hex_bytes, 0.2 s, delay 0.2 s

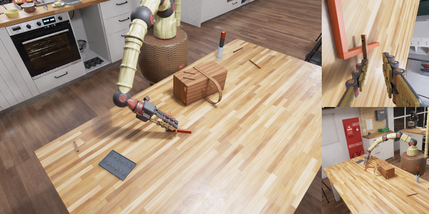R 36 760 702, 83 54 -13, 53 -84 -8, 30. Base. Camera 1587, -2 67 74, 100 2 0

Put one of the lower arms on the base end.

85783D804AD181380DC6B800800800
